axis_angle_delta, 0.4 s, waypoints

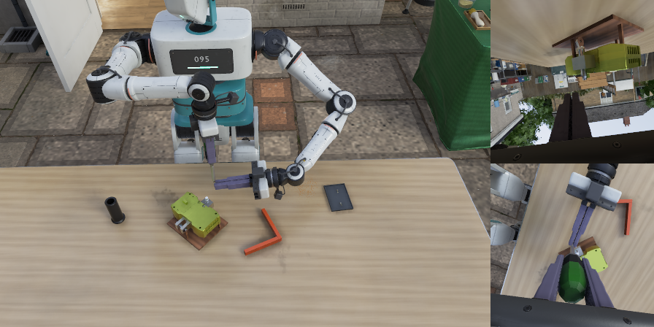R 432 30 272, 0 0 -100, 97 24 0, 32. L 431 42 122, 3 -99 -13, 100 3 0, 2. Base. Camera 1278 155 1173, -67 -2 -75, 1 100 -3

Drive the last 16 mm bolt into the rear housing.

right position: 0.0 0.0 -0.6; rotation: 0.82 -0.49 -0.28 0.1; gripper: 0.0
left position: 0.0 0.0 0.0; gripper: 0.3
base: 0.0 0.0 0.0
